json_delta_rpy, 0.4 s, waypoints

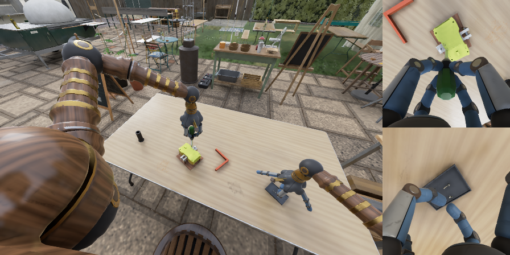R 573 -364 805, 0 0 -100, 92 -40 0, 8, tips 0 -14 163, 146 0 158, 0 14 163, -146 0 158. L 625 242 1011, 0 -1 -100, -99 15 0, 25, tips 0 22 178, 22 0 179, 0 -23 178, -22 0 178. Base. Head 23 46. Camera 112 30 1637, 64 27 -72, 38 -92 0

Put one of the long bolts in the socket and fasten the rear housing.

{"right": {"position": {"x": 0.0, "y": -0.1, "z": 0.0}, "thumb": {"thumb_x": 0.0, "thumb_y": 0.2, "thumb_z": 0.4}, "index": {"index_x": 0.1, "index_y": 0.0, "index_z": 0.3}, "middle": {"middle_x": 0.0, "middle_y": -0.7, "middle_z": 0.7}, "ring": {"ring_x": -0.2, "ring_y": 0.0, "ring_z": -0.2}}, "left": {"position": {"x": -1.0, "y": 0.6, "z": -3.1}, "grip": 0.05, "thumb": {"thumb_x": 3.0, "thumb_y": -27.0, "thumb_z": -17.0}, "index": {"index_x": -40.0, "index_y": 1.0, "index_z": -28.0}, "middle": {"middle_x": 1.0, "middle_y": 37.0, "middle_z": -26.0}, "ring": {"ring_x": 37.0, "ring_y": 0.1, "ring_z": -26.0}}, "head": {"pan": -0.1, "tilt": 0.0}}
